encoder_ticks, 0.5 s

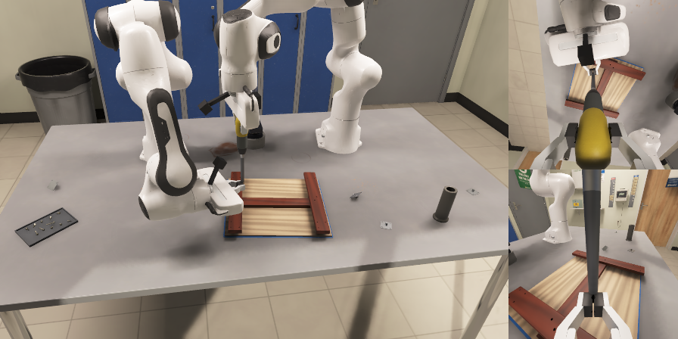R joints -5 33 10 126 72 88 23, 481 -119 898, -33 94 -6, 94 33 0, 2. L joints 74 17 -28 98 7 68 -36, 477 -115 1095, 0 3 -100, -98 -18 -1, 34. Camera 1417 -241 1576, -82 14 -55, 16 99 2
1993,2420,2164,3480,2862,3047,2306,2,2891,2239,1728,3163,2129,2823,1642,34

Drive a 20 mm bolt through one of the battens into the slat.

1992,2419,2164,3480,2861,3048,2305,17,2889,2241,1728,3156,2128,2832,1642,0
